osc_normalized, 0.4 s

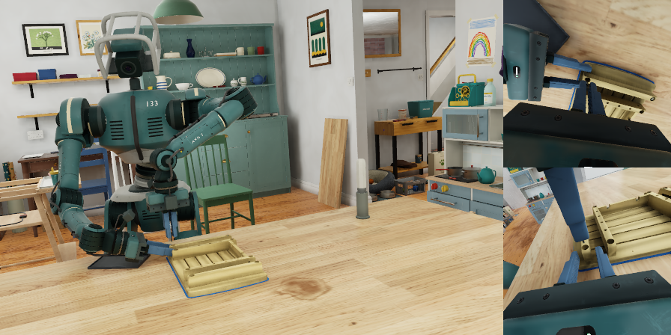R 468 96 30, -19 92 -33, 98 21 0, 31. L 465 108 78, 0 0 -100, -31 95 0, 6. Base. Camera 1702 215 447, -98 11 -16, 12 99 -8

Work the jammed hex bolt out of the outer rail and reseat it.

[0.000, 0.000, 0.000, 0.000, 0.000, 0.000, 0.42, -0.002, 0.003, -0.038, 0.010, 0.065, -0.001, 1.00, 0.000, 0.000, 0.000]
